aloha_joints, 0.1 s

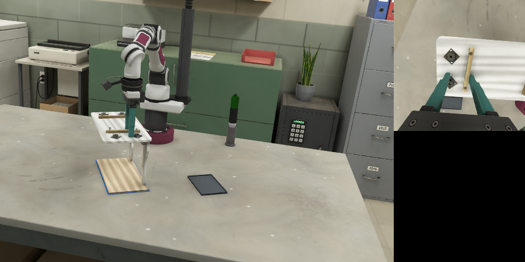R joints -6 44 60 -26 90 -141, 507 49 204, 0 0 -100, -86 -50 0, 46. Camera 1778 473 669, -94 -15 -32, -19 98 9
[-0.097, 0.764, 1.053, -0.462, 1.572, -2.468, 0.58]

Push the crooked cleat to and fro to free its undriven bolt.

[-0.099, 0.767, 1.050, -0.470, 1.581, -2.483, 0.43]
